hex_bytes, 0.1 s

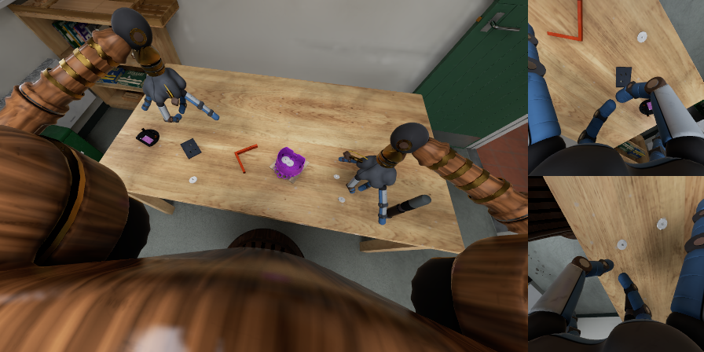R 379 668 258, -5 99 -14, 96 9 26, 20, tips 0 -20 179, 146 0 158, 0 20 179, -146 0 158. L -324 521 509, 0 100 -1, -18 -1 -98, 7, tips 0 13 163, 146 0 157, 0 -14 162, -144 0 160. Base. Camera 819, 0 90 43, 100 0 0

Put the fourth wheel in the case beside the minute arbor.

81A8108D9800800800E63800800800800800800800800800800800800800800800800800800F68800800800800800800800800800800800800800800800
